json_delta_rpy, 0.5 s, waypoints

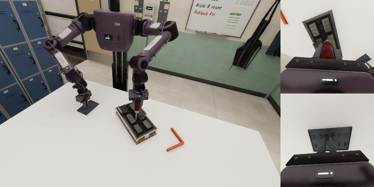R 431 -162 27, 0 0 -100, -94 33 0, 10. L 562 249 204, 1 0 -100, 24 -97 0, 33. Base. Camera 1137 272 753, -79 -2 -61, -9 99 9

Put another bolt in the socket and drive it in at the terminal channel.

{"right": {"position": {"x": 0.0, "y": -1.2, "z": -11.8}, "rotation": {"roll": 0.0, "pitch": -0.1, "yaw": -0.3}}, "left": {"position": {"x": -0.7, "y": -0.8, "z": -3.6}, "grip": 0.21}, "base": {"forward": 0.1, "left": 0.1, "turn_left": 0.0}}
